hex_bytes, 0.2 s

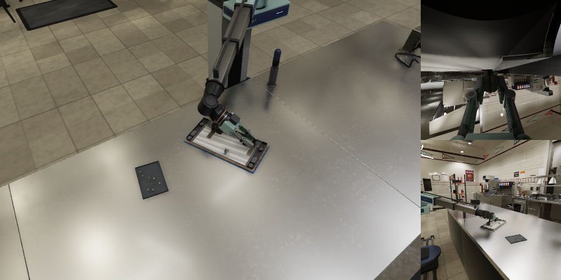R 159 843 749, 77 45 -46, 50 2 86, 24. Base. Camera 1647, -1 74 67, 100 1 0

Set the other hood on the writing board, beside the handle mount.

804803802800800800C97800800800
